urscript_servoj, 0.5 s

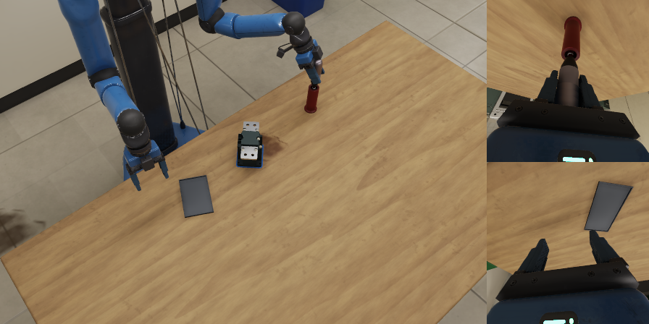R joints 12 -3 117 1 -102 -2, 443 -290 156, 21 -3 -98, 17 98 0, 80. L joints 23 -4 117 -4 -85 6, 462 396 175, 40 24 -88, -50 87 1, 39. Torso joints 742. Base. Camera 1242 -577 1359, -45 37 -81, 64 77 -1
servoj([0.2064, -0.0524, 2.0339, 0.0101, -1.7750, -0.0277]) # right
rq_move(39) # right
servoj([0.4053, -0.0721, 2.0450, -0.0694, -1.4879, 0.0996]) # left
rq_move(150) # left
set_torso([0.742])
set_base([0.000, 0.000, 0.0000])

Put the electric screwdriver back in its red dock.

servoj([0.4036, -0.0861, 2.0098, -0.0705, -1.4384, 0.1029]) # left
rq_move(252) # left
